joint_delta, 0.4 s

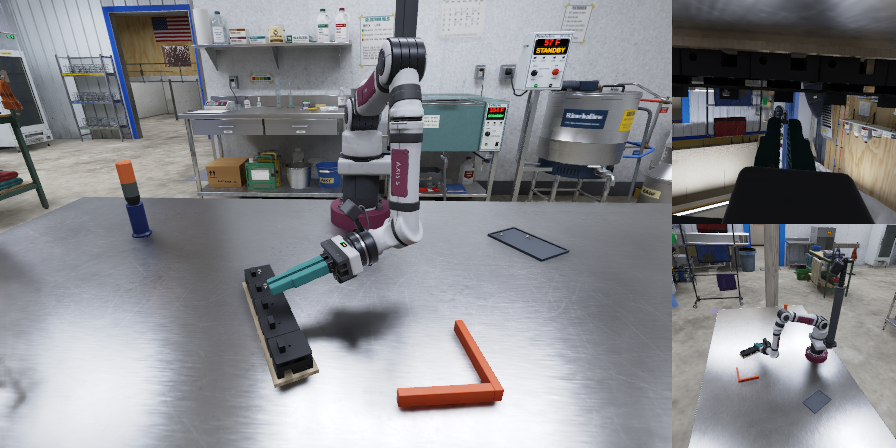R joints -13 63 110 -129 90 -32, 444 -136 830, 44 -87 -22, 89 45 3, 6. Camera 896 -5 1137, -91 -7 -40, -7 100 -1

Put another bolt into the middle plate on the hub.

R502520487494500508494
